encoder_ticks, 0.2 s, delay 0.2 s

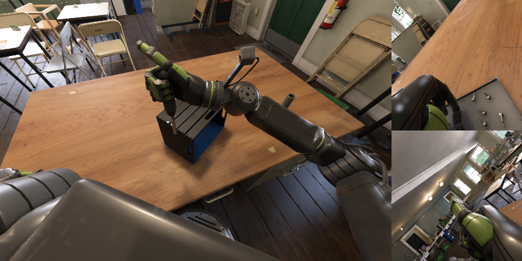R joints 67 10 -70 106 137 -22 24, 262 212 431, -82 56 9, 57 80 17, 0, tips 64 95 80, 22 34 62, 5 32 58, -11 29 54, -28 42 70. L joints -49 37 76 57 104 -83 -92, 26 685 23, 17 -2 -99, -98 10 -17, 0, tips 18 -39 106, 19 -52 108, 6 -44 68, -10 -41 60, -22 -40 54. Torso joints 408. Base. Camera 89 29 608, 56 20 -80, 35 -94 0
2805,2166,1252,3250,3606,1795,2325,0,64,95,80,22,34,62,5,32,58,-11,29,54,-28,42,70,1487,2465,2916,2701,3226,1108,1001,0,18,-39,106,19,-52,108,6,-44,68,-10,-41,60,-22,-40,54,408,0,0,2048

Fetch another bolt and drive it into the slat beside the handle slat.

2809,2167,1252,3250,3605,1795,2326,0,64,95,80,22,36,62,5,35,56,-12,32,51,-28,42,69,1478,2463,2925,2715,3228,1104,1011,0,19,-42,105,19,-50,108,6,-44,68,-11,-41,60,-21,-40,54,408,0,0,2048
